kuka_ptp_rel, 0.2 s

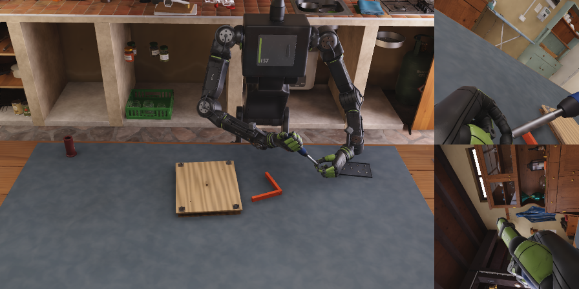R joints 29 16 -63 82 54 39 100, 499 67 287, 9 71 70, 99 -3 -10, 0, tips 65 95 80, 22 46 73, 5 45 74, -12 42 73, -29 45 71. L joints 3 29 -14 83 112 -41 -8, 472 149 82, 3 -97 -26, -100 -3 3, 0, tips 17 -39 106, 19 -52 108, 6 -43 70, -10 -41 62, -21 -40 56. Torso joints 469. Base. Camera 1916 -252 1201, -82 0 -57, -1 100 1

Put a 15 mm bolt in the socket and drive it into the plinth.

R: PTP_REL {A1 -0.04, A2 0.04, A3 0.02, A4 0.10, A5 0.00, A6 -0.01, A7 -0.05}
L: PTP_REL {A1 -1.94, A2 -1.53, A3 1.76, A4 1.17, A5 0.03, A6 2.08, A7 -2.49}
